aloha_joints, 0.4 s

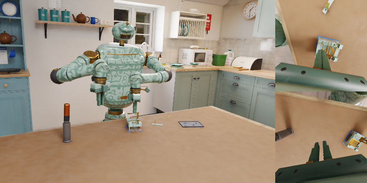R joints 69 57 -52 113 129 -135 -102, 458 -301 181, 0 0 -100, -37 93 -1, 12. L joints 84 -1 -86 82 110 -112 10, 455 -70 103, 1 0 -100, 95 -30 0, 0. Torso joints 278. Base. Camera 1618 -724 549, -84 49 -23, 49 87 4
[1.459, -0.009, -1.497, 1.423, 1.911, -1.961, 0.183, 0.00, 1.200, 0.997, -0.907, 1.975, 2.250, -2.355, -1.785, 0.11, 0.278, 0.000, 0.000, 0.000]

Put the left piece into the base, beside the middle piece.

[1.448, -0.014, -1.496, 1.404, 1.895, -1.953, 0.164, 0.00, 1.200, 0.996, -0.907, 1.975, 2.250, -2.355, -1.785, 0.11, 0.278, 0.000, 0.000, 0.000]
